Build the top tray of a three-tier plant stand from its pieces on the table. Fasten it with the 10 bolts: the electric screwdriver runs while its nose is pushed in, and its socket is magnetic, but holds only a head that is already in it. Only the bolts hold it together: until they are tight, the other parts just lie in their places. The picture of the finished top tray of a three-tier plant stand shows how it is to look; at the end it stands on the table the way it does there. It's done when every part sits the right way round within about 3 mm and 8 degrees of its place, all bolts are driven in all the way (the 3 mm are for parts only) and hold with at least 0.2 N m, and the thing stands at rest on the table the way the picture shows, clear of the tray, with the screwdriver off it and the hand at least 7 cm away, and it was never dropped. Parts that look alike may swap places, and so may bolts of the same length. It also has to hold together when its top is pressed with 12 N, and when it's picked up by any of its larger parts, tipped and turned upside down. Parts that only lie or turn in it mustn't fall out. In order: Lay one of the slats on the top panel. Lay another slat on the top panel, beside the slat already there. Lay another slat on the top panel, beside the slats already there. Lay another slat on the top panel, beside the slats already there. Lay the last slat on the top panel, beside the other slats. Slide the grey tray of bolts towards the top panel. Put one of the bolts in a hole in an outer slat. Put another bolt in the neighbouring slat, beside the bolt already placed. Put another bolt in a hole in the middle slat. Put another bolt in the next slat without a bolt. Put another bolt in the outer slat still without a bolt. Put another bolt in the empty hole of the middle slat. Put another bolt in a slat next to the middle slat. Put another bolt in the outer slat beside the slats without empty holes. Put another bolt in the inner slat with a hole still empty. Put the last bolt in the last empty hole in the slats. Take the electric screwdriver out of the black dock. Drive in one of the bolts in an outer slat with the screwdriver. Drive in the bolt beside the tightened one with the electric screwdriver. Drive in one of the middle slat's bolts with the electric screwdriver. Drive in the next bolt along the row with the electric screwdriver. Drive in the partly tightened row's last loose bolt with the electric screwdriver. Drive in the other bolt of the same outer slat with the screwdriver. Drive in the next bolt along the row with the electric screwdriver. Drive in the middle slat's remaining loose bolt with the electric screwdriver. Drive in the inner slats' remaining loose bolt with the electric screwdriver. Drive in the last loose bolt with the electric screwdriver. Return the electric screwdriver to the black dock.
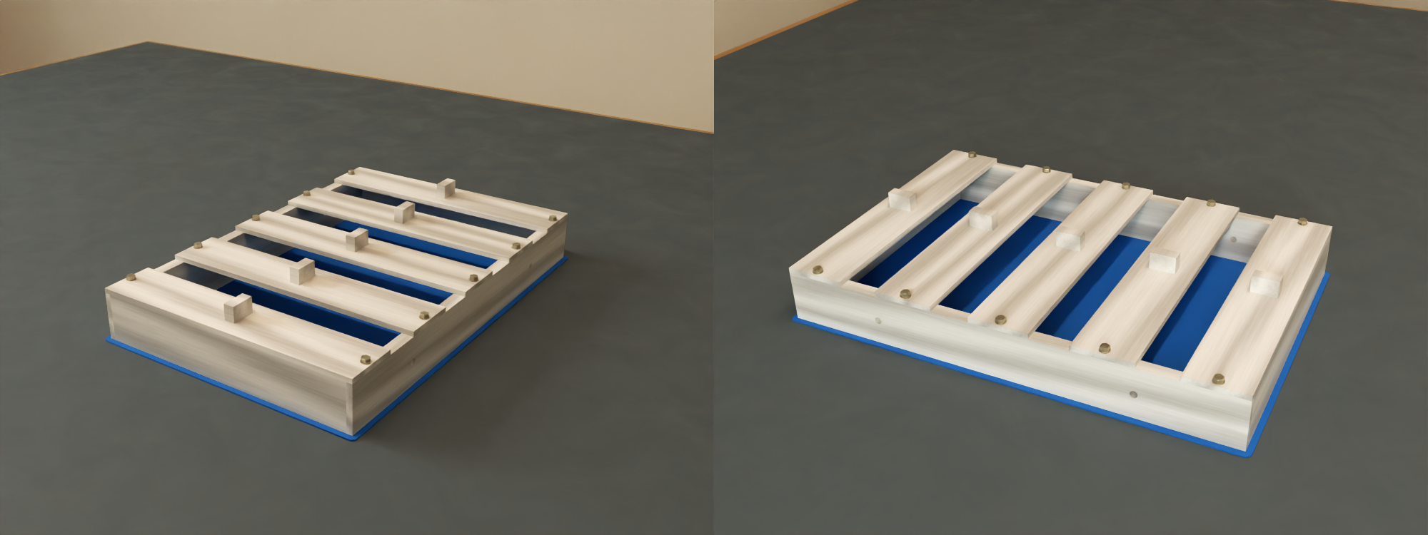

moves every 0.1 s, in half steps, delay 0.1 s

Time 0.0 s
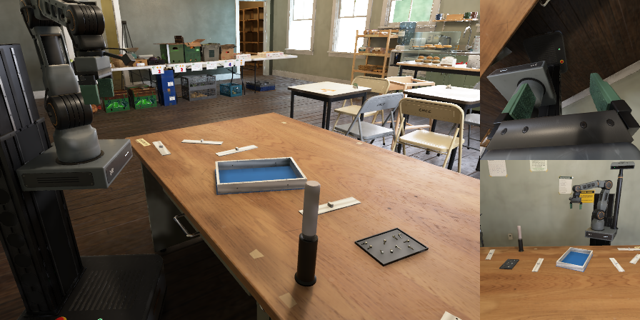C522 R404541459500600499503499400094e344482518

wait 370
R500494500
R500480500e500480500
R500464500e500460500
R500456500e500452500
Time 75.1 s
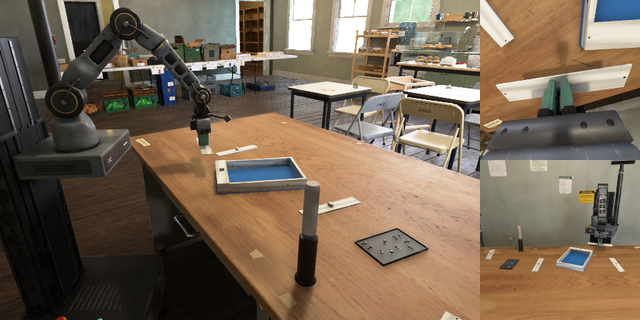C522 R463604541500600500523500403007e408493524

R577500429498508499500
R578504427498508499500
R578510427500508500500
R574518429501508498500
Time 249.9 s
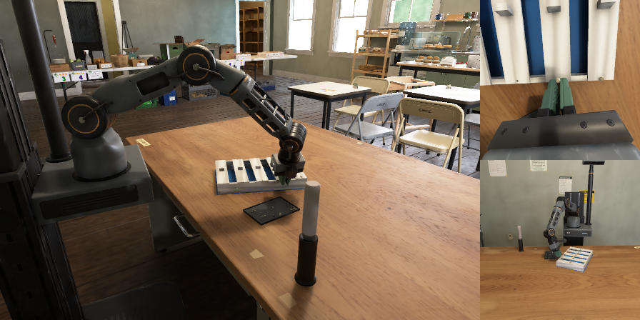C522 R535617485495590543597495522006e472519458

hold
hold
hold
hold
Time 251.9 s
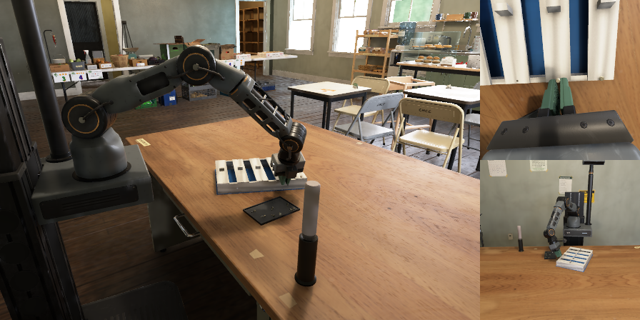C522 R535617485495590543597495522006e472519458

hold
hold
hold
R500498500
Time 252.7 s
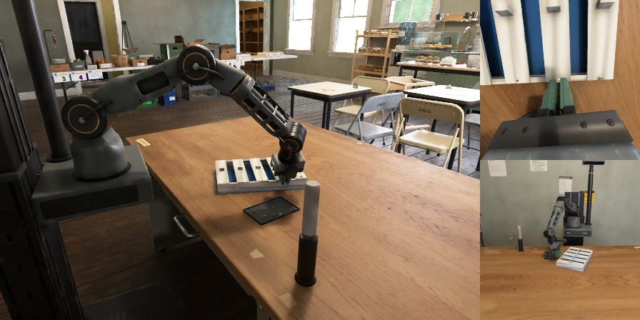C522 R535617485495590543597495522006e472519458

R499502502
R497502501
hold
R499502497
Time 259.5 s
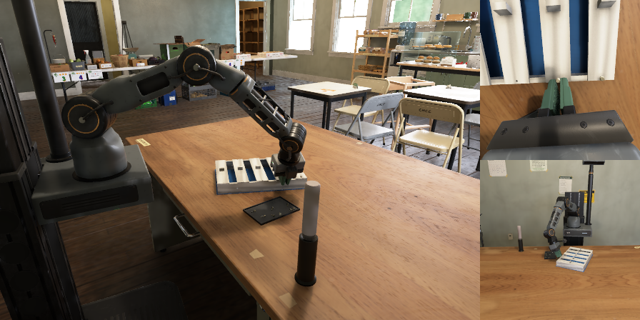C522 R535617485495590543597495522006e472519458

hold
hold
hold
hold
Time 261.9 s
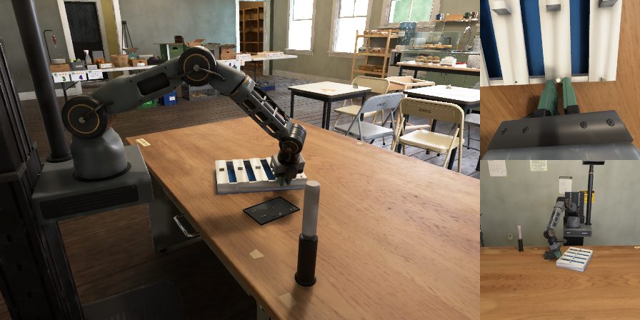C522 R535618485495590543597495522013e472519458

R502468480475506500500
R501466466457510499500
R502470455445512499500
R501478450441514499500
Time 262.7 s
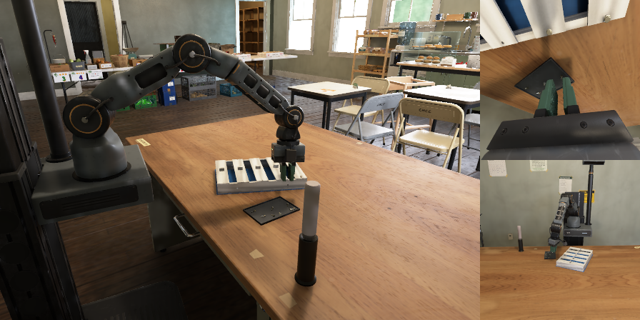C522 R535609467498596473600503504013e468514466

R500518452439514498500
R499526458439514498500
R500532468448512498500
R500534479462508499500
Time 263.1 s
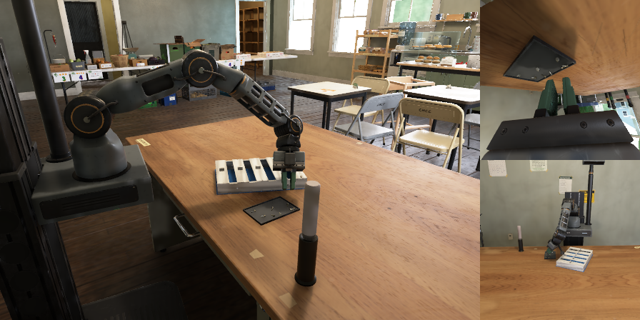C522 R535614459495577437600501493013e472526472

R498532487475506500500
R498528496
R498518499
hold
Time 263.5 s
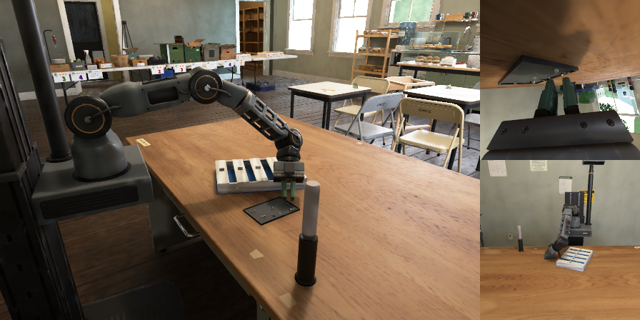C522 R535620457493570429600500490013e474535474

R500502500
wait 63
R498506499500502500500
R498510499500504500500
R500510500
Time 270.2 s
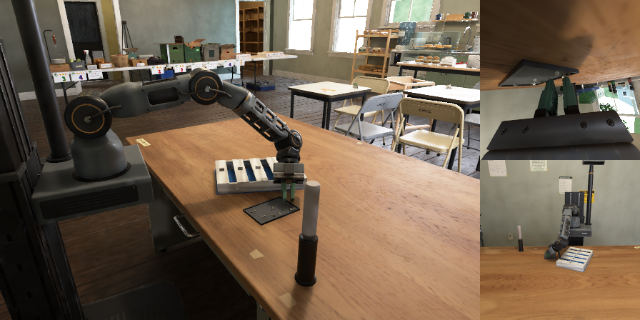C522 R535621457493570429599500490013e474535474

R500506500
R495504502
R492502502
R494500503
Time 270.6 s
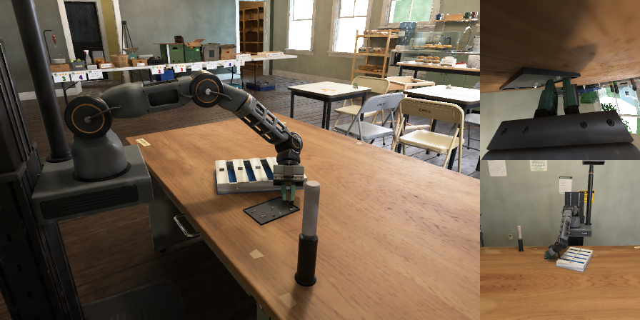C522 R534622457492570429599500488013e474536474

R496500500
R497504501
R497506501
R500504500
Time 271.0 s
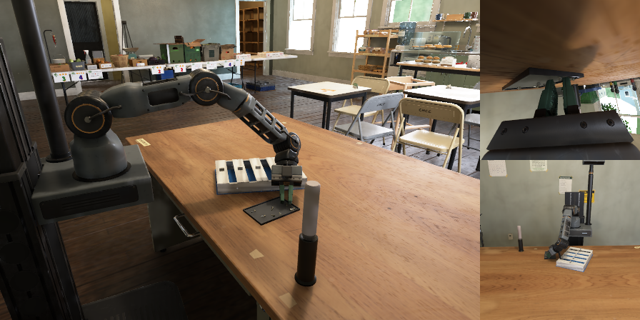C522 R533623457492570429599500488013e474536474

hold
hold
R500502500500500500487
hold
hold
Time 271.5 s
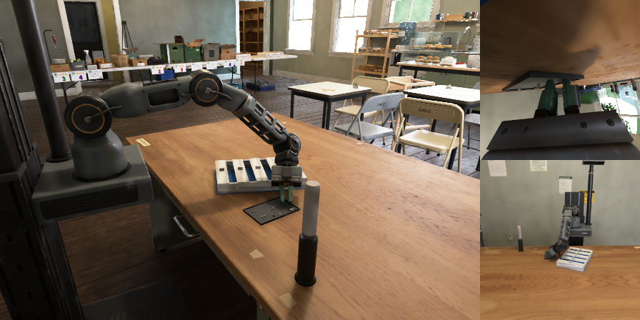C522 R533623457492570429599500488013e474536474

hold
hold
hold
hold
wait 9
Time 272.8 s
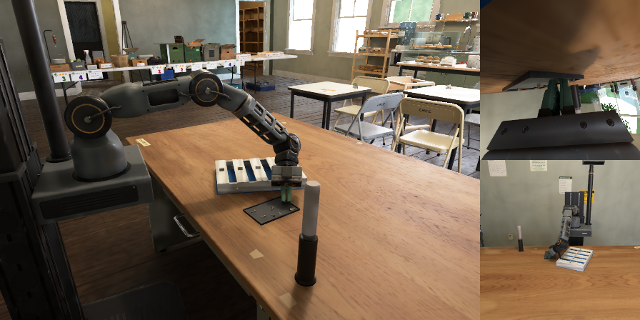C522 R533623458492570429599500488006e474536474

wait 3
R498500499
R500486500504500500500
R498470503513500501500
R496460511531500499500
R489462519548498500500
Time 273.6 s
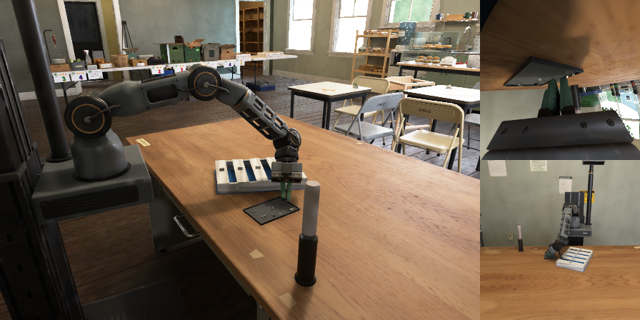C522 R533619458492575434599501489006e473532473

R485466526557498500500
R481474530560498499500
R477480537563498499500
R476484542563498499500
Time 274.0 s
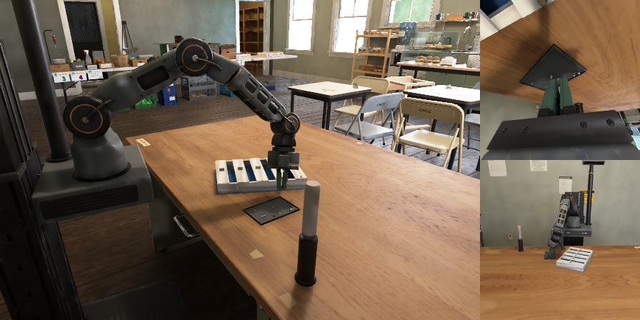C522 R529612465493597476600505492006e467511465

R475488544560498499500
R475490544560498499500
R473492544557498500500
R473494544556498499500
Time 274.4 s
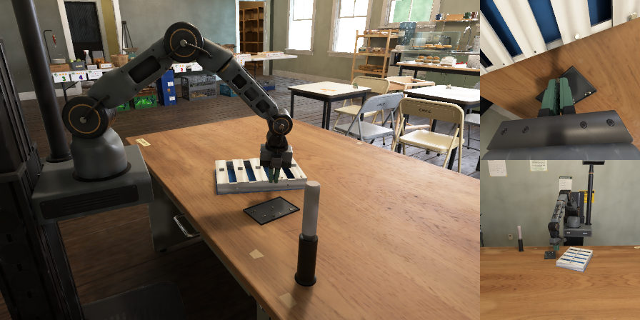C522 R524610473494599514600506496006e464505460

R473502544556498499500
R475510541551498499500
R482520529538498498500
R488526516523498499500
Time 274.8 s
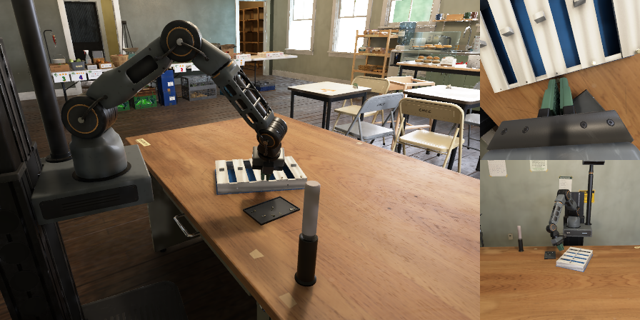C522 R518611482494587548600507499006e464504455

R496526507
R500520500504500500500
R500510500
hold
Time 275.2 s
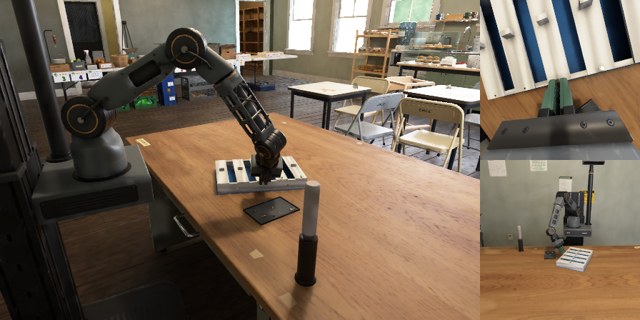C522 R517616483494583555600507501006e467508454

hold
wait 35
R500502500
R497504501
R497504501
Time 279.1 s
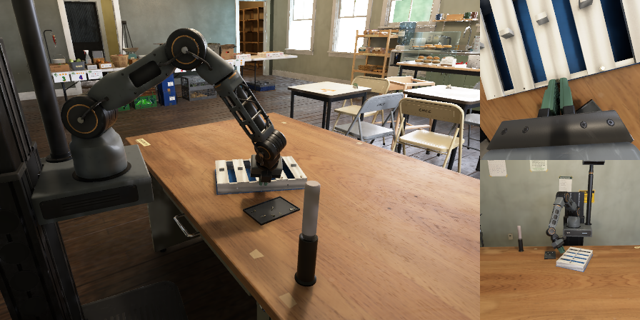C522 R517616483494583555600507501006e467509454

R500504500
hold
R502500501
R500500500
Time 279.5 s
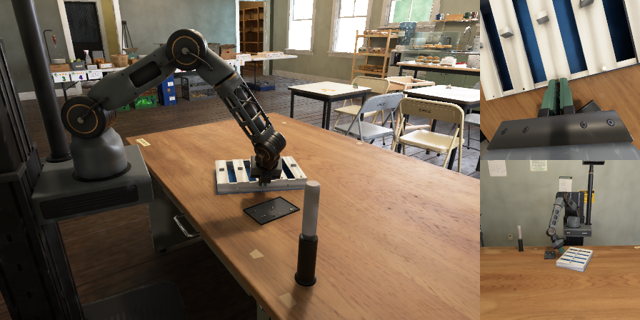C522 R517617483494583555600507501006e467509454

R497500501
R497502501
R498502499
hold
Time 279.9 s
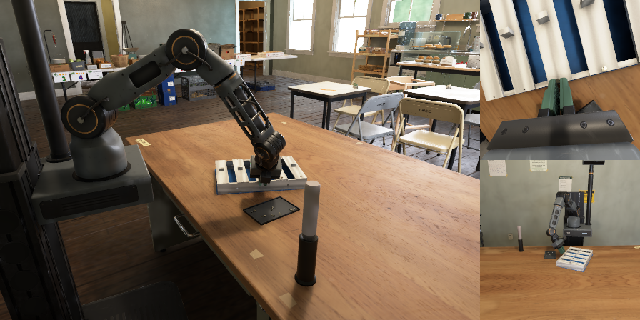C522 R517617483494583555600507501006e467509454

R499502497
hold
R503502499
hold
hold
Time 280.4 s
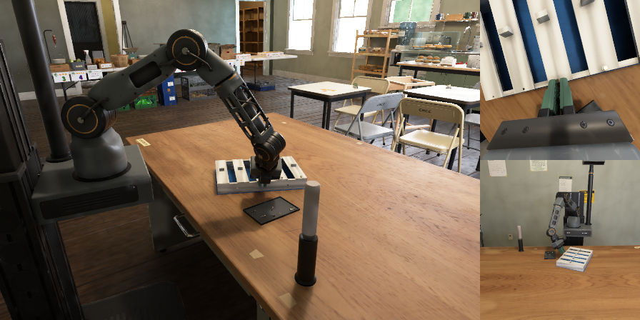C522 R517617483494583555600507501006e467509454

R500500500
hold
hold
hold
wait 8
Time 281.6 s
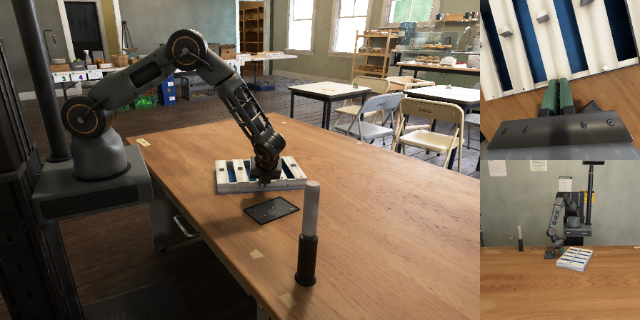C522 R517617483494583555600507501006e467509454

hold
hold
hold
hold
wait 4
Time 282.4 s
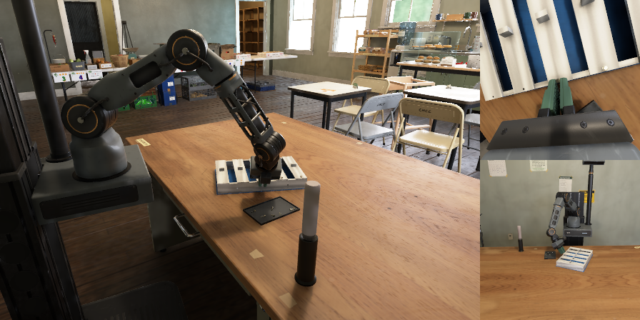C522 R517617483494583555600507501006e467509454

hold
hold
hold
hold
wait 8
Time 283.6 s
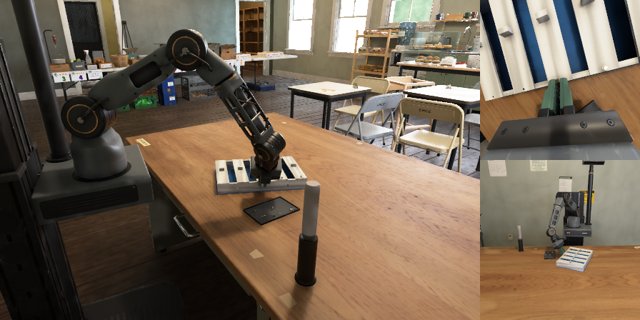C522 R517617483494583555600507501006e467509454

hold
hold
hold
hold
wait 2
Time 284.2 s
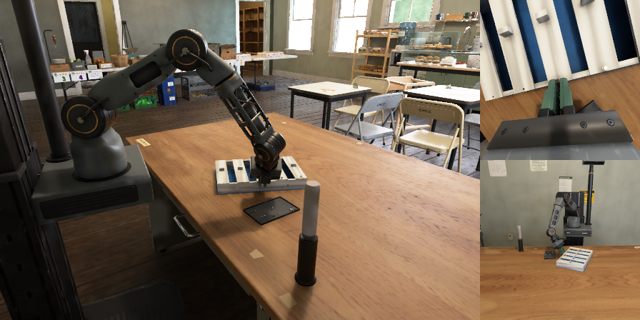C522 R517617483494583555600507501006e467509454

hold
hold
hold
hold
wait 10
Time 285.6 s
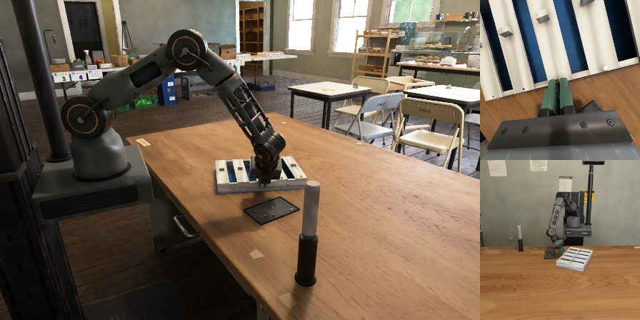C522 R517617483494583555600507501006e467509454

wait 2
R502500501
R502502501
hold
R500502500500500500514
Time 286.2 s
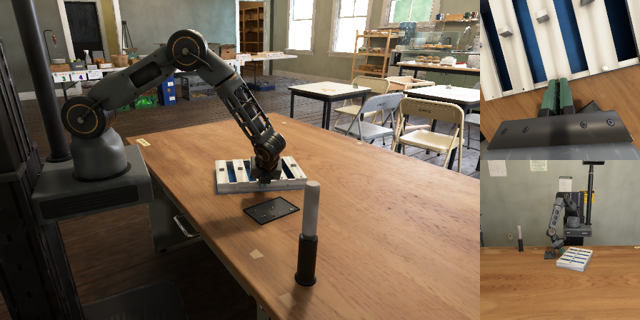C522 R517618483494583555600507501006e467510454

R500502500500500500507
hold
hold
hold
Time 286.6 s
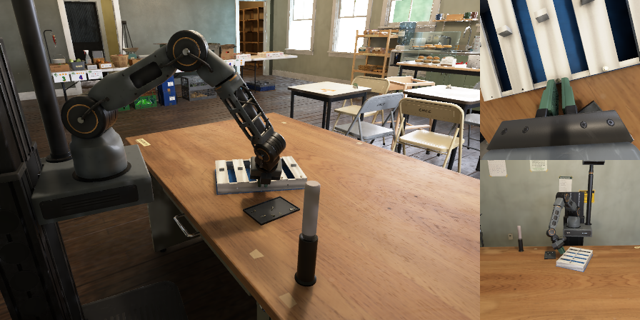C522 R517618483494583555600507501013e468510454

hold
R500498500
R500486496495502502500
R499474490488506505500
R496472482479514513500
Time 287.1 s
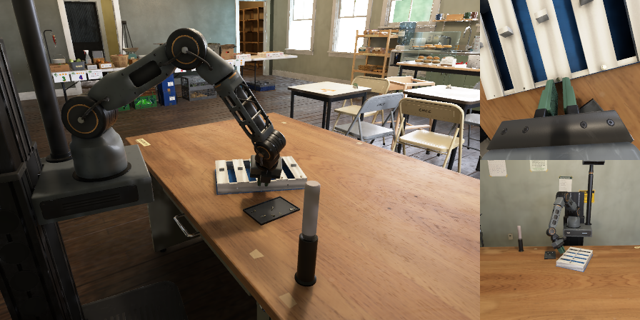C522 R517616483494585553600508499013e467509454

R495476472469520519500
R494480467460522521500
R491482463458524522500
R489486459457526524500
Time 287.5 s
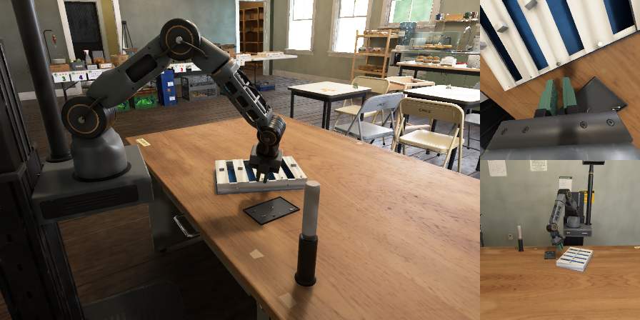C522 R515610476487595529596520478013e463502457

R486492455453526526500
R486496455450528527500
R486500455449528529500
R484502454449530529500
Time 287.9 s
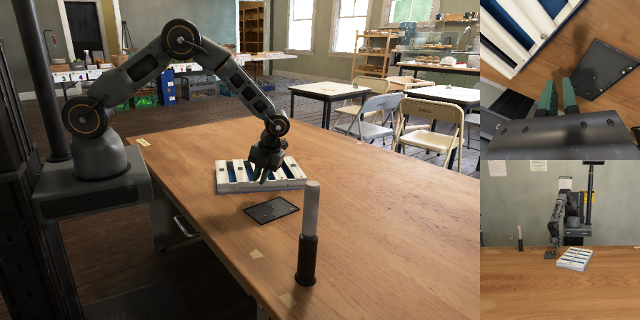C522 R513609467474596503585525454013e463503459

R484504454449530529500
R483506456449528529500
R482510458449528529500
R483518461449530529500
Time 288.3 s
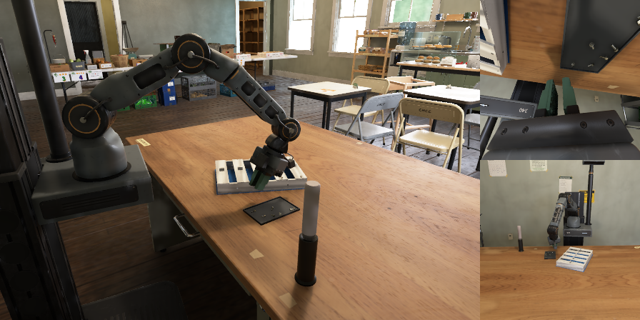C522 R509610456449582475565517426013e470515461

R484526463450528527500
R486530472459524523500
R488532484470518517500
R493530492482510511500
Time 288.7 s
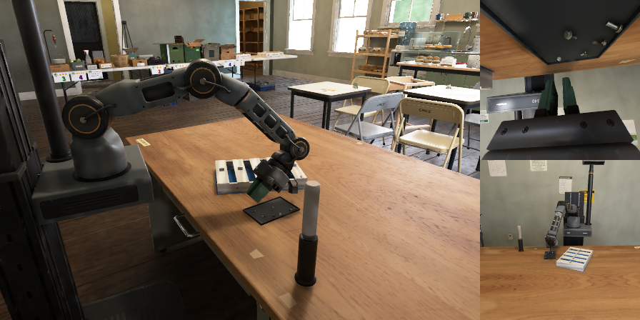C522 R506616450431562463548502412013e476532461

R498526499
R500514500
hold
hold
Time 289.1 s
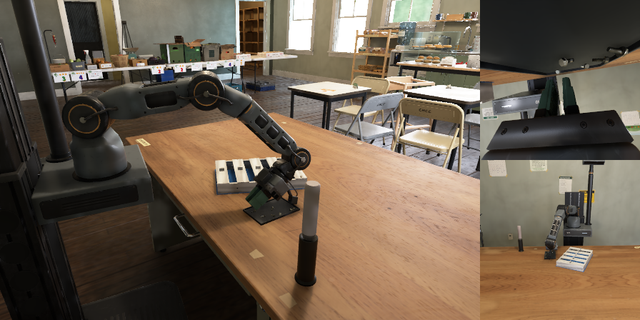C522 R506620450429560463547501412013e476536461

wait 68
R502504501
R502510501500502500500
R502512501500504500500
R501512498
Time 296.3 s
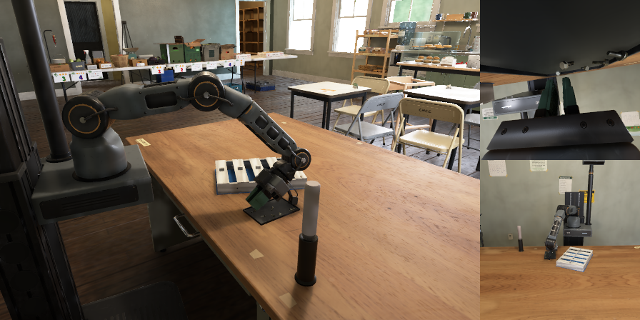C522 R506621450429560464546501411013e477538461

R501510498500502500500
hold
R502504501
R500502500500500500487
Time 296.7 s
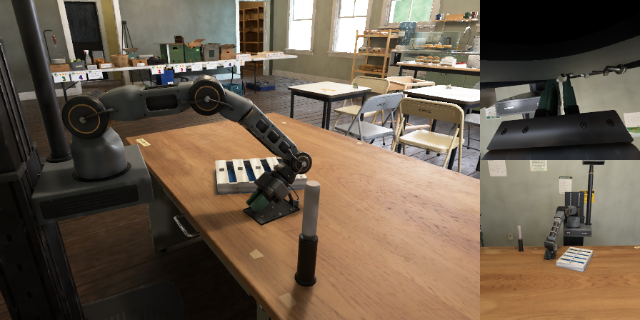C522 R506623450428560465545501411013e477539461

hold
hold
hold
hold
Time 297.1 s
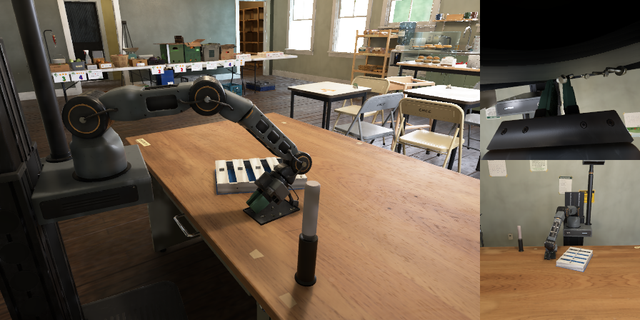C522 R506623450428560465545500411011e477539461

hold
hold
hold
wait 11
R500490500504498498500
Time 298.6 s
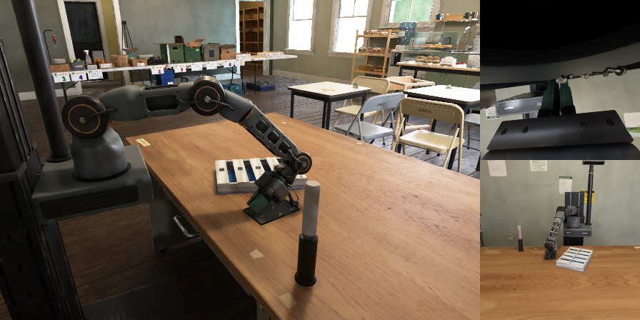C522 R506623450428560465545500411006e477539461

R500472500507494495500
R499460506518486489500
R500460516533476482500
R499466527541468477500
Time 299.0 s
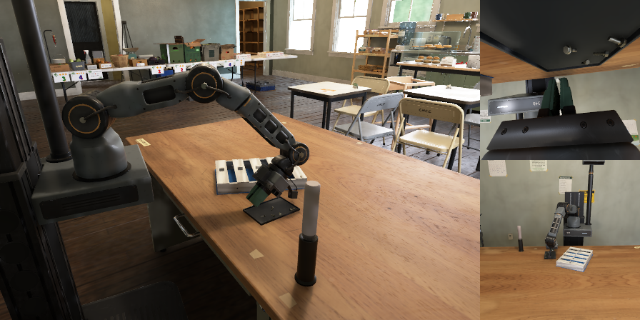C522 R506617451435568466552507415006e475531461

R496472532544466474500
R495476536546466475500
R495478536546466475500
R494484538546466475500
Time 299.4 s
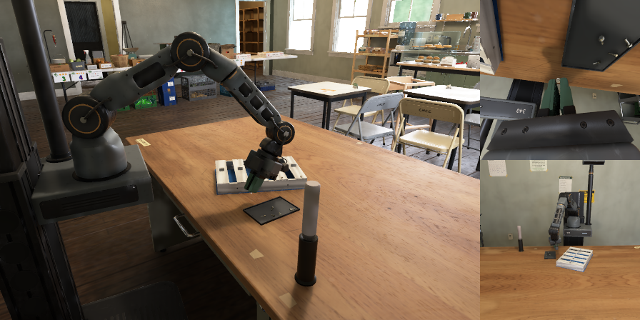C522 R505611458457587478574520436006e468511461

R493488542546468475500
R494490543544468474500
R493488544544466474500
R492492543543468476500
